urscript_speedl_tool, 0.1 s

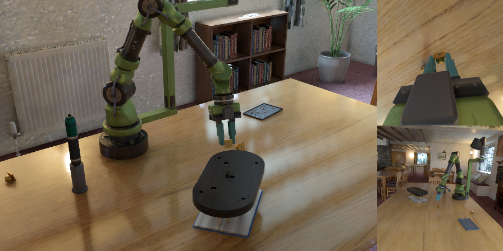R 114 656 1310, 8 96 -26, -97 1 -26, 27. Camera 718, -1 42 91, 100 2 0

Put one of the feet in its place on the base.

speedl(in_tool([0.154, 0.002, -0.138, -0.13, -0.66, 0.73]), a=5)
rq_move(254)
